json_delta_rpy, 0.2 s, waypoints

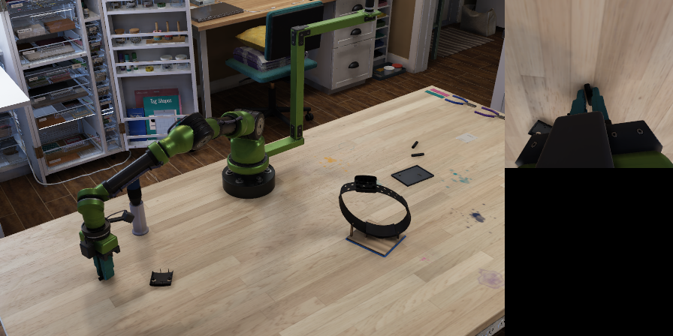R 146 -544 776, 0 0 -100, -96 -29 0, 15. Camera 1307 -844 1757, -72 47 -52, 56 83 -3

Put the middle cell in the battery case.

{"arm": {"position": {"x": -0.1, "y": -0.1, "z": 0.8}, "rotation": {"roll": 0.2, "pitch": 0.0, "yaw": 0.0}, "grip": 0.09}}
